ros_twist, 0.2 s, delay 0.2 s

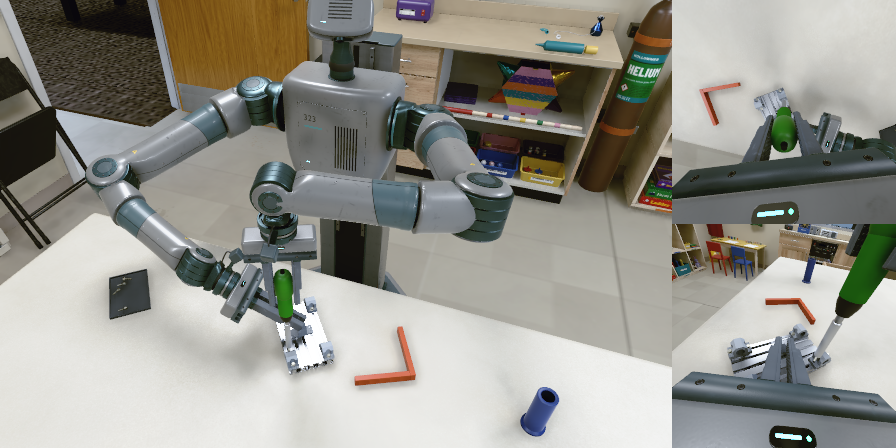R 528 70 61, -11 88 -46, 99 12 0, 10. L 591 75 209, 0 0 -100, 43 -90 0, 36. Base. Camera 1135 379 889, -73 -27 -63, -35 94 1

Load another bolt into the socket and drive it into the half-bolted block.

right_twist: {linear: {x: 0.000, y: 0.000, z: 0.000}, angular: {x: 0.00, y: 0.00, z: 0.00}}
right_gripper: {position: 0.010}
left_twist: {linear: {x: 0.000, y: -0.003, z: -0.023}, angular: {x: 0.00, y: 0.00, z: 0.00}}
left_gripper: {position: 0.026}
cmd_vel: {linear: {x: 0.000, y: 0.000}, angular: {z: 0.00}}
